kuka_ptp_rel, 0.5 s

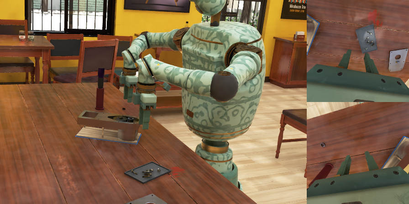R joints 59 79 -69 137 102 -99 89, 325 -316 870, 0 0 -100, 0 100 0, 43. L joints 89 45 -84 111 120 -112 96, 459 193 933, 0 0 -100, 12 99 0, 40. Torso joints 293. Base. Camera 1017 1432 1423, -41 -87 -29, -91 41 8

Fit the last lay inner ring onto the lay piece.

R: PTP_REL {A1 -9.22, A2 15.67, A3 -4.76, A4 -8.17, A5 -9.99, A6 26.09, A7 -28.21}
